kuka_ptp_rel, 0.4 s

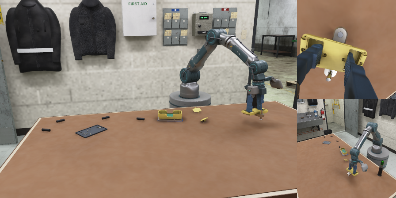R joints -49 37 84 4 54 7, 442 497 78, 2 11 -99, -64 76 7, 56. Torso joints 17. Base. Camera 1917 391 550, -89 -35 -28, -36 93 -2

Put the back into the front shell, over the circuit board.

PTP_REL {A1 0.02, A2 -0.28, A3 -0.26, A4 -0.02, A5 0.54, A6 0.02}
GRIP(46.3)
